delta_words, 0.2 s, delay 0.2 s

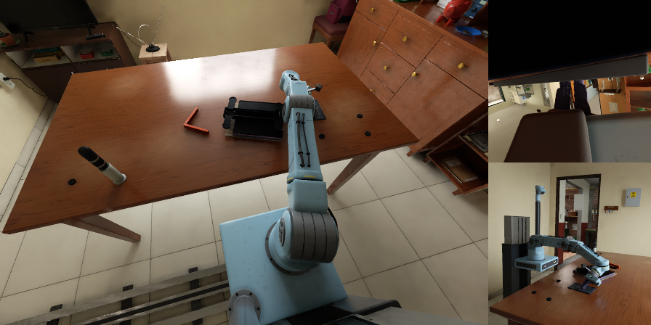R 367 648 760, 77 59 -24, 29 1 96, 6. Base. Camera 666, 0 84 54, 100 0 0

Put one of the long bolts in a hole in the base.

R left 3 up 51 near 1 tipaway 1 cw 1 tipleft 1 close 6
